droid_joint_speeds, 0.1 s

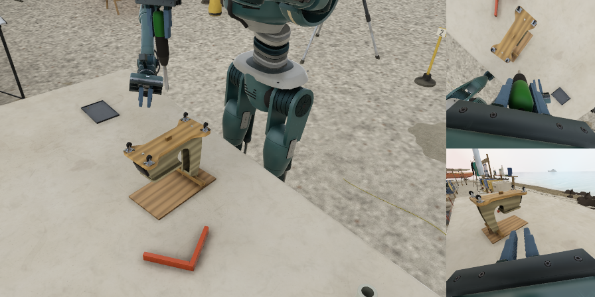R joints 40 58 -89 103 -132 -19 -10, 426 -111 163, 52 82 -23, 85 -48 21, 15. L joints 105 15 -86 98 -80 100 -62, 411 13 432, 10 8 -99, 57 -82 -1, 34. Torso joints 506. Base. Camera 899 927 800, -49 -64 -60, -79 61 0

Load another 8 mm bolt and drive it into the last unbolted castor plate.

[-0.89, -0.02, 1.12, 0.28, 0.62, 0.74, -0.95, 0.86, 0.00, 0.13, 0.02, 0.12, 0.02, 0.02, -0.01, 1.00, 0.000, 0.000, 0.000, 0.00]
